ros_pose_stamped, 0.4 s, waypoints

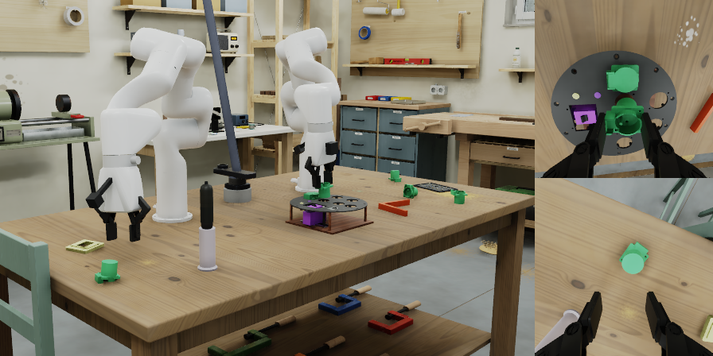R 426 -733 106, 11 -5 -99, -93 -36 -8, 58. L 405 -9 136, 0 9 -100, 1 100 9, 46. Camera 1681 -1496 498, -70 69 -18, 70 72 0
right_pose: {position: {x: 0.4255, y: -0.7328, z: 0.1064}, orientation: {x: -0.823, y: 0.566, z: -0.059, w: 0.008}}
right_gripper: {position: 0.0577}
left_pose: {position: {x: 0.4052, y: -0.0089, z: 0.1363}, orientation: {x: -0.004, y: -0.999, z: -0.047, w: 0.001}}
left_gripper: {position: 0.0456}

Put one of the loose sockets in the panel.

right_pose: {position: {x: 0.4220, y: -0.7755, z: 0.0878}, orientation: {x: -0.798, y: 0.599, z: -0.024, w: -0.058}}
left_pose: {position: {x: 0.4051, y: -0.0090, z: 0.1364}, orientation: {x: -0.004, y: -0.999, z: -0.048, w: 0.001}}
left_gripper: {position: 0.0364}
